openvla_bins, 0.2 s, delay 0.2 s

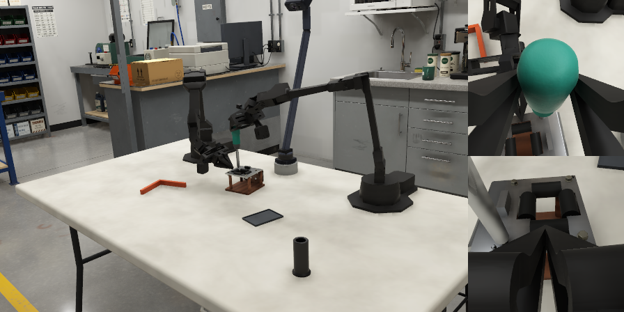R -13 45 1803, 74 55 -39, -60 26 -76, 0. L 6 -104 1782, -46 47 76, 76 -24 61, 34. Camera 632, -6 -96 -28

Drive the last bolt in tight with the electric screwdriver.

128 128 128 128 128 128 0 128 129 128 128 128 128 93
